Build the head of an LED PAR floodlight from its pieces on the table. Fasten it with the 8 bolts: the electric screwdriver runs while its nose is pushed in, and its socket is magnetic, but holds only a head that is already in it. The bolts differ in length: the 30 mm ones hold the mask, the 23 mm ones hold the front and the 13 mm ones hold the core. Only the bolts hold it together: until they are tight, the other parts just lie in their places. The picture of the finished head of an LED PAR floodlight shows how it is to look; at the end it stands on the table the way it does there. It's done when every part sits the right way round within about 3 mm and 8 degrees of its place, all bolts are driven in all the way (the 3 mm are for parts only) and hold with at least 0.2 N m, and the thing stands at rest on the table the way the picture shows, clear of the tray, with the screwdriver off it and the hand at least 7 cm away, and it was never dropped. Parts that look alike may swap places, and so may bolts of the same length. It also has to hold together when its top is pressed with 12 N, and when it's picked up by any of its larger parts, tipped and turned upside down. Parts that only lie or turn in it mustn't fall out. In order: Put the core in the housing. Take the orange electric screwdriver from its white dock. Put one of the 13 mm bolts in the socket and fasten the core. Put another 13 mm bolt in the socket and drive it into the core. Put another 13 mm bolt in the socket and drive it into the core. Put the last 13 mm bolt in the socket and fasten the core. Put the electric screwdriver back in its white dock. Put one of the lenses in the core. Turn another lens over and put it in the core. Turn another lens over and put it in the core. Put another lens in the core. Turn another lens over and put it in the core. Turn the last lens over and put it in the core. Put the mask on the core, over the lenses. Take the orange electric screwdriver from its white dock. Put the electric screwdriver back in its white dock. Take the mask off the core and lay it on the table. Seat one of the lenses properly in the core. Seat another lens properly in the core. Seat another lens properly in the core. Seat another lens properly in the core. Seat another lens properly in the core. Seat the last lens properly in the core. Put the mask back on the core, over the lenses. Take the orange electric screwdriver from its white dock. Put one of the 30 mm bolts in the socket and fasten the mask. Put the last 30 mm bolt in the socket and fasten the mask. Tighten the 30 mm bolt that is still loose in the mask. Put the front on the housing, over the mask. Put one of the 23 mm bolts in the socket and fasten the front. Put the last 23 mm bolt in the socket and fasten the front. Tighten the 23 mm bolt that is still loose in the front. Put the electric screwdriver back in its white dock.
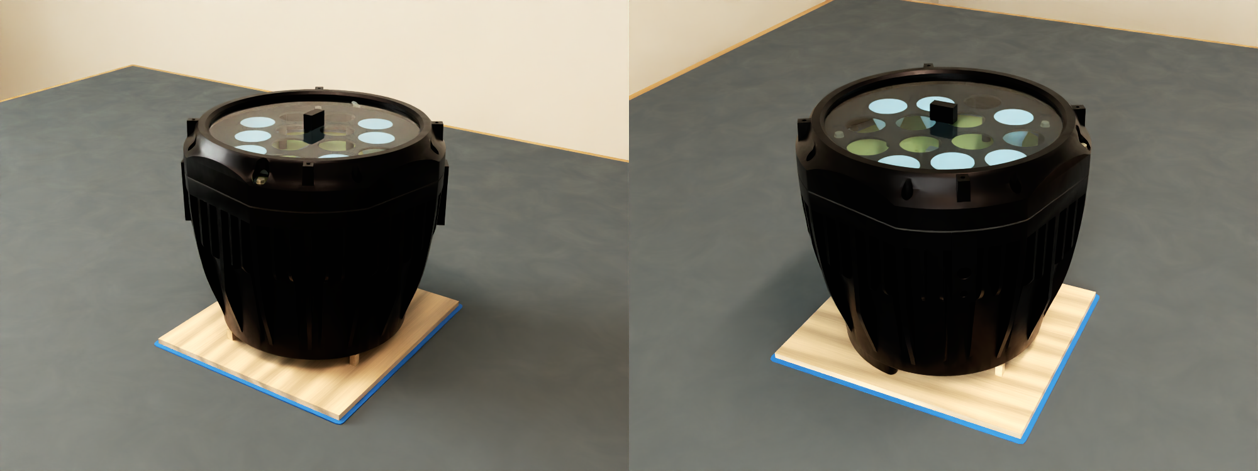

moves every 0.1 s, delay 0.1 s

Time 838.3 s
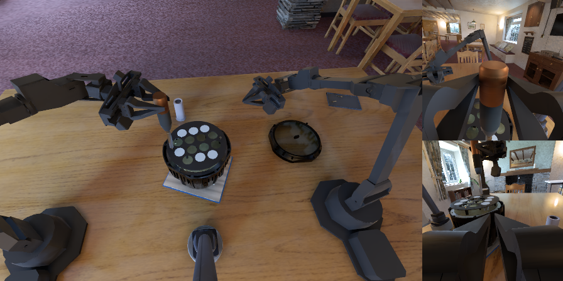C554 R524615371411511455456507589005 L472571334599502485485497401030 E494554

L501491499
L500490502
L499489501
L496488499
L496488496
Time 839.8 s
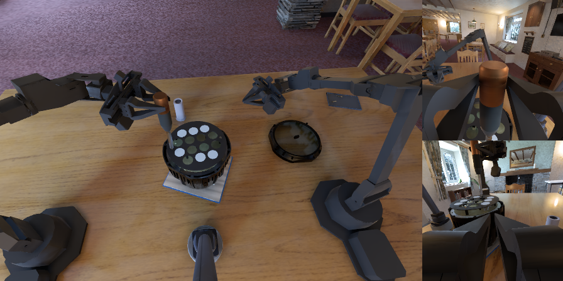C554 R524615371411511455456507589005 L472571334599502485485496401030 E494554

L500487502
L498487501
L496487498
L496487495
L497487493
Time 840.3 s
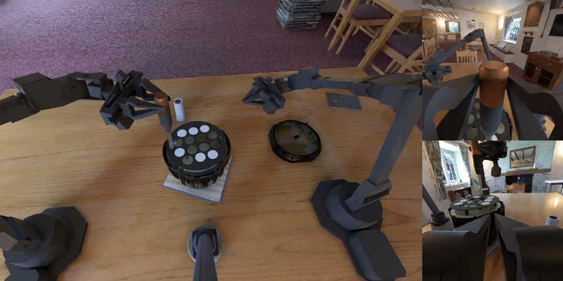C554 R524615371411511455456507589005 L472571334599502484484496401030 E494554

L498490493
L500496495502500499500
L501502497501500500500
L501508499501500502500
L502514500500500503500
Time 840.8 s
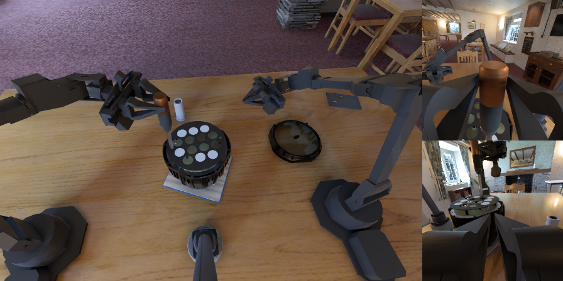C554 R524615371411511455456507589005 L472572334599502485485496401030 E494554

L502519502500501505500
L502520502
L502519502500501505500
hold
hold
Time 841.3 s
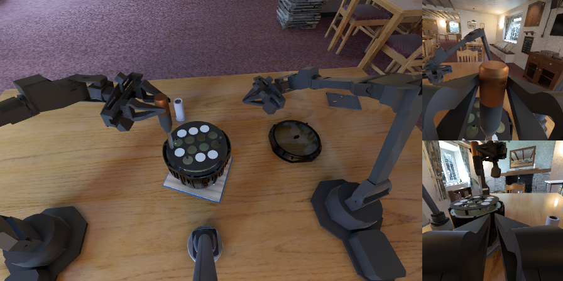C554 R524615371411511455456507589005 L472572334599502485485496401030 E494554

hold
hold
hold
hold
hold
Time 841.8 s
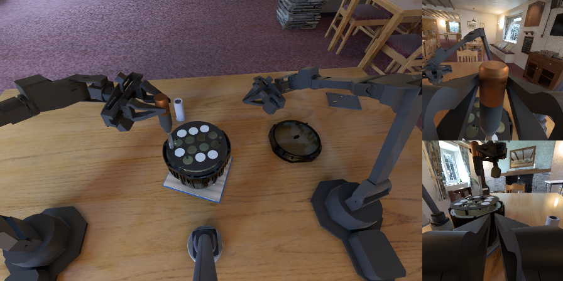C554 R524615371411511455456507589005 L472573334599502485485496401030 E494554

L502519503
hold
hold
hold
hold
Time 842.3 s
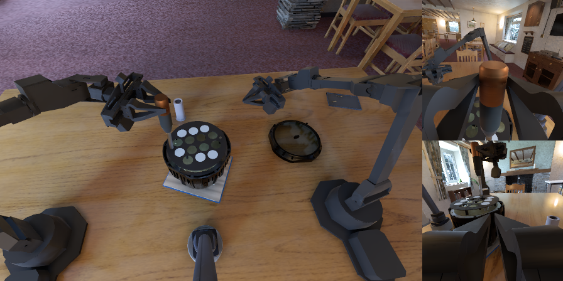C554 R524615371411511455456507589005 L472573334599502485485496401030 E494554

L502518502
hold
L502518502
hold
L502518502500500504500
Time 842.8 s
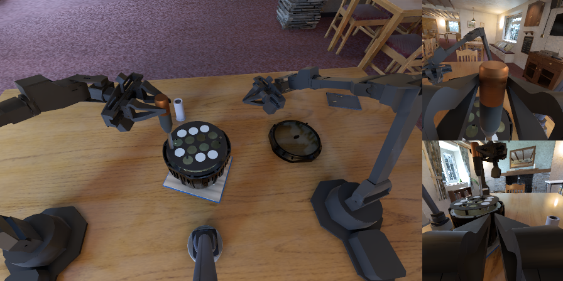C554 R524615371411511455456507589005 L472573334599503485485495401030 E494554

hold
L502518501
hold
hold
hold
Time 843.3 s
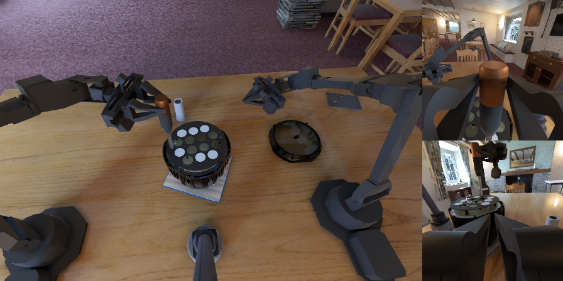C554 R524615371411511455456507589005 L472573334599502485485495401030 E494554

hold
L502517501
hold
hold
hold
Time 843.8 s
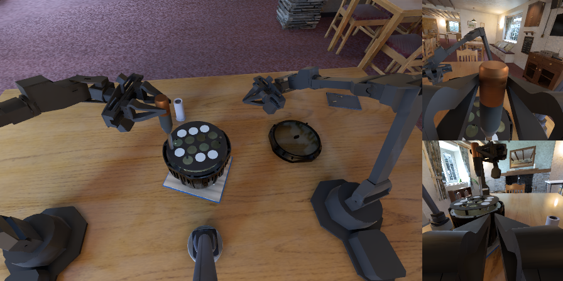C554 R524615371411511455456507589005 L472573334599502485485495401030 E494554

hold
hold
hold
hold
L501516501
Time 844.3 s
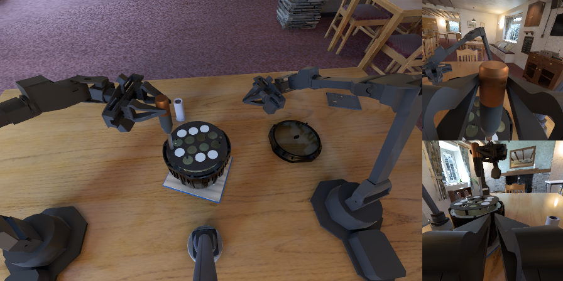C554 R524615371411511455456507589005 L472574334599503485485495401030 E494554

hold
hold
hold
hold
hold
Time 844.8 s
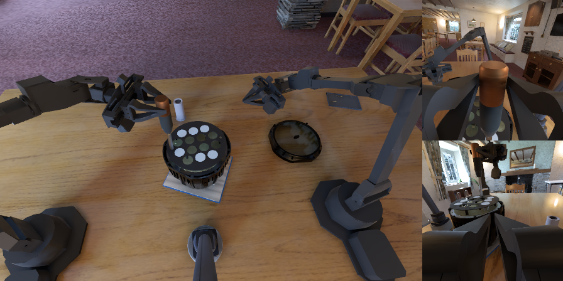C554 R524615371411511455456507589005 L473574334599503485485495401030 E494554

L502515501
hold
hold
hold
L501515501501500503500
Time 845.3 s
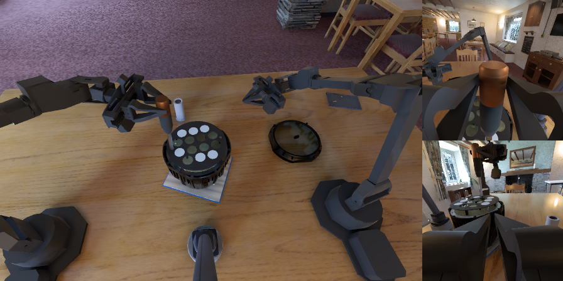C554 R524615371411511455456507589005 L473574334599503485485495401030 E494554

hold
hold
hold
hold
hold
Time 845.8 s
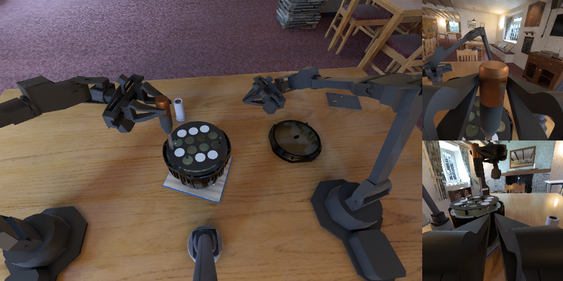C554 R524615371411511455456507589005 L473574334599502485485495401030 E494554

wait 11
L501512500
L501505499502500501500
L500498498502500500500
L499491497503500498500
L499488497503500497500
L499488497
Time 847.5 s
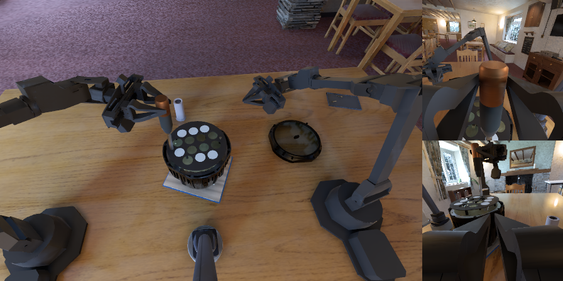C554 R524615371411511455456507589005 L472573334599502485485495401030 E494554

hold
L500490497
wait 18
L499488497503500498500
L498483498504500497500
L498481498
L497479498
L497477498
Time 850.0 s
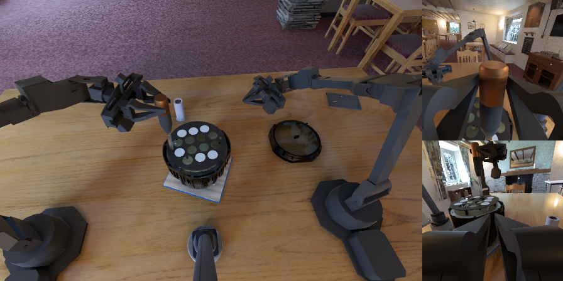C554 R524615371411511455456507589005 L472573334599502485485496401030 E494554

L496474499503499496500
L496469499
L497462498
L503459500503499495500
L512462504502499496500
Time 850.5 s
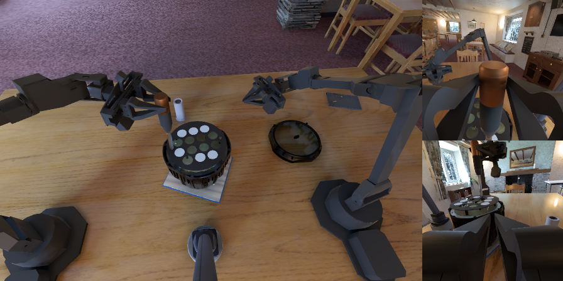C554 R524615371411511455456507589005 L473570334599502485485495401030 E494554

L525465508502497497500
L539470512501495498500
L551472514502493497500
L559474515502492497500
L560478512502492496500
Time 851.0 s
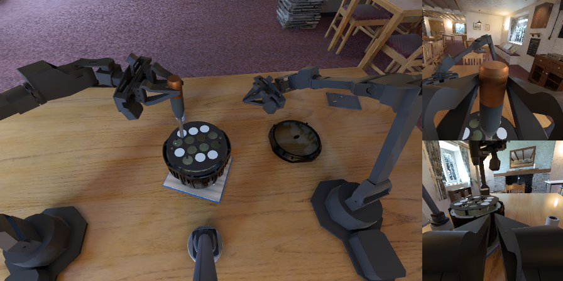C554 R524615371411511455456507589005 L482563339600502491491495401030 E494554

L556482508502492495500
L545486504502493495500
L532489501502495495500
L519493500502496496500
L509500500501498497500
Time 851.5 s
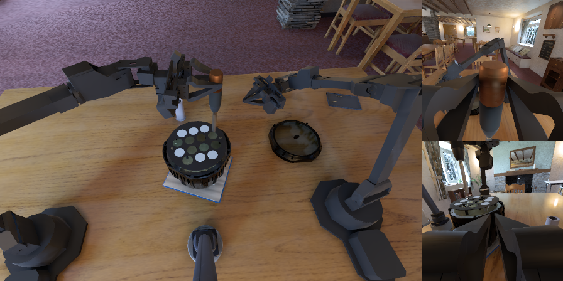C554 R524615371411511455456507589005 L503564343600501501501496400030 E494554

L504500499
L501500498
hold
L500492496
L500490496500500497500
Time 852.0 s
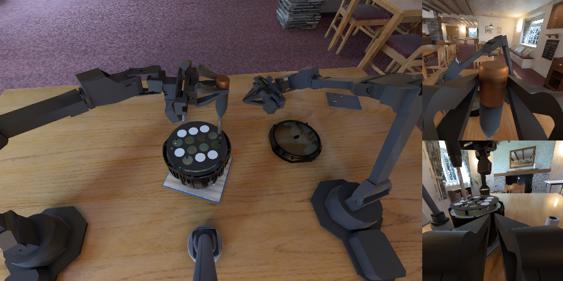C554 R524615371411511455456507589005 L506568344600501503503496400030 E494554

hold
hold
L499488495
L499488495
hold
hold
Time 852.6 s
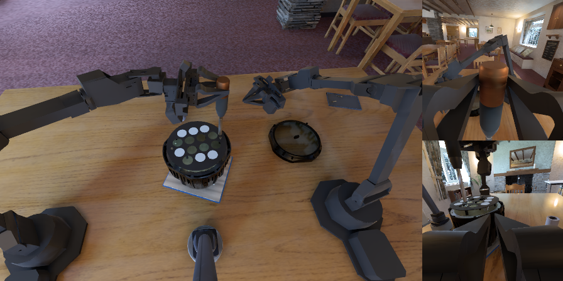C554 R524615371411511455456507589005 L506569344600501503503495400030 E494554

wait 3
L499488495
L499490495
L500492495
L500493494
L500494494
L500495494
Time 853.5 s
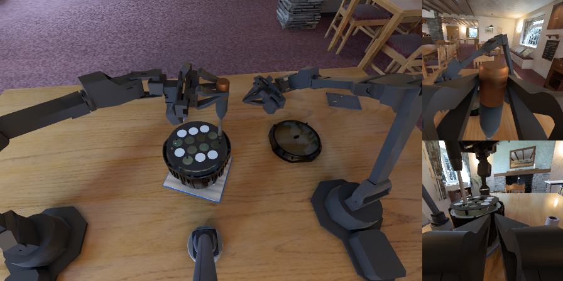C554 R524615371411511455456507589005 L506570344600501503503496400030 E494554

L500495494
L500494494
L500493494
L500493495
L499492495
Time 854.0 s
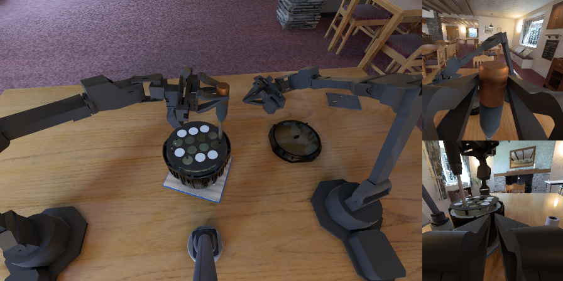C554 R524615371411511455456507589005 L506572344600501503503496400030 E494554

hold
L499492495
hold
hold
hold
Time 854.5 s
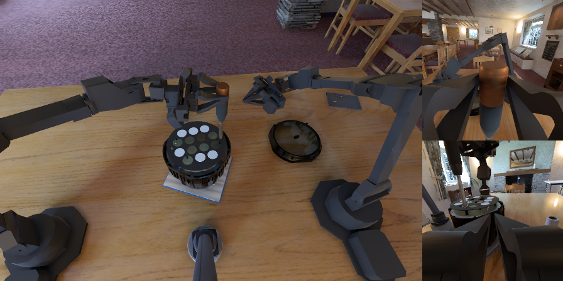C554 R524615371411511455456507589005 L506572344600500504504496400030 E494554

hold
hold
hold
hold
hold
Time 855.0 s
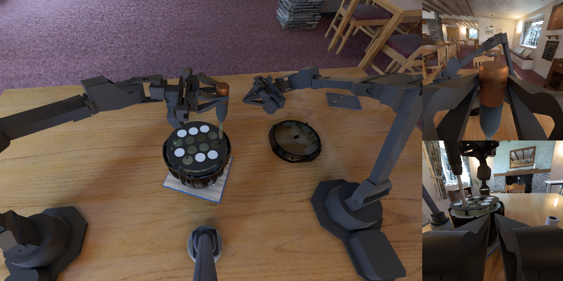C554 R524615371411511455456506589005 L506572344600500504504495400030 E494554

hold
hold
L500494495501501499500
L501500496500501500500
L502507498500501502500
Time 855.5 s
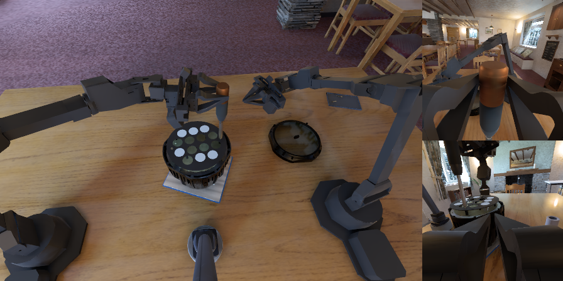C554 R524615371411511455456506589005 L506572344600500504504495400030 E494554

L502514500500500503500
L503520501499500504500
L503526503499500505500
L504529503499500506500
L504530503
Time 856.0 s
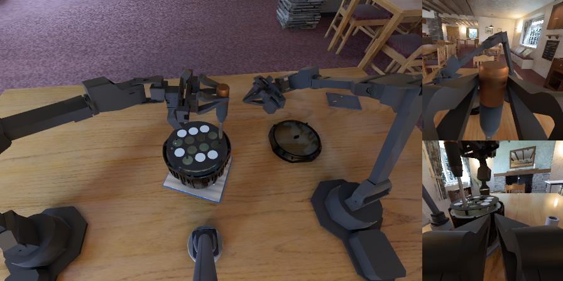C554 R524615371411511455456506589005 L506573344600500504504495400030 E494554

hold
hold
L503527502
hold
hold
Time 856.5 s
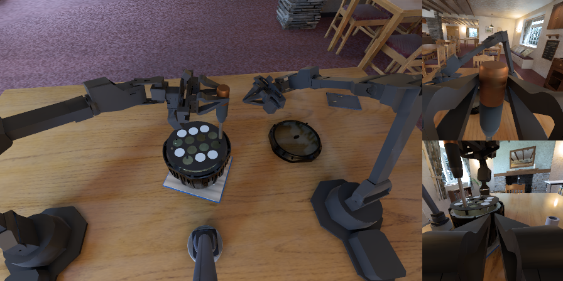C554 R524615371411511455456506589005 L506574344600501504504495400030 E494554

L503526502
hold
hold
hold
hold
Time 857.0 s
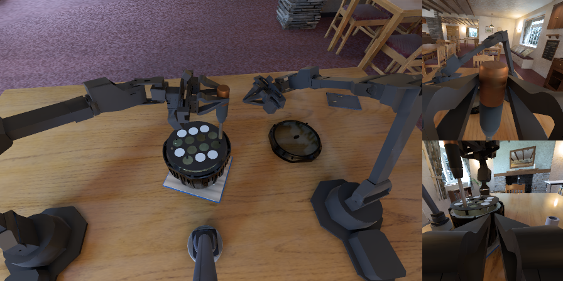C554 R524615371411511455456506589005 L506574344600501504504495400030 E494554

L502525501
hold
hold
L502524501
hold
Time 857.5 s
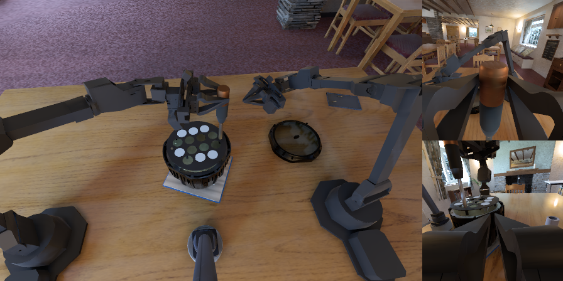C554 R524615371411511455456506589005 L506574344600501504504495400030 E494554

hold
hold
hold
L502523501
hold
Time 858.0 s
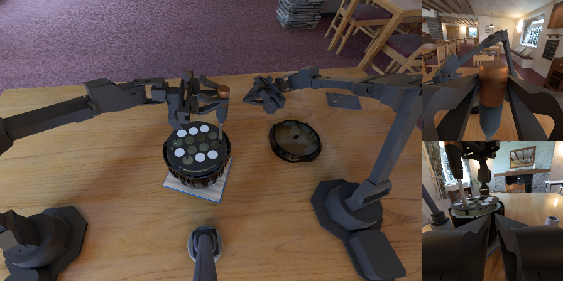C554 R524615371411511455456506589005 L507575344600501504504495400030 E494554

L502522501
hold
hold
hold
hold
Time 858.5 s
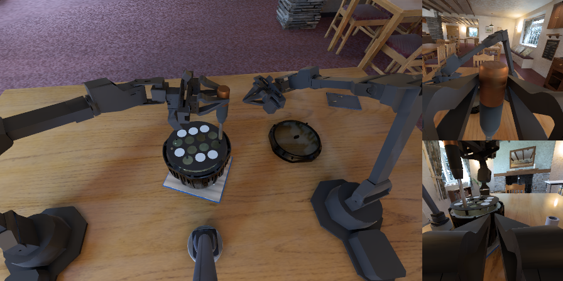C554 R524615371411511455456506589005 L507575344600501504504495400030 E494554

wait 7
L502520501500500504500
L501512499500500503500
L500502498501500501500
L498492496502500499500
L496482495502500497500
L495474494503500496500
L494469493503500495500
L494464492
L494459492
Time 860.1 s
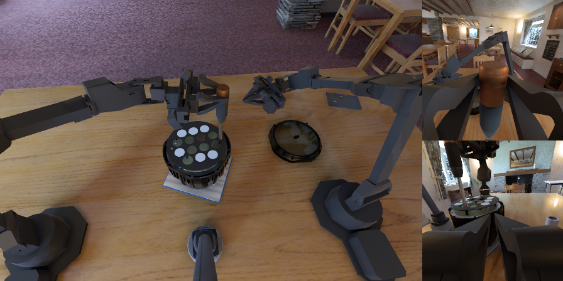C554 R524615371411511455456506589005 L506574344600501504504495400030 E494554

L493453492
L492447491504501494500
L492446491504501493500
L492453491
L493461492
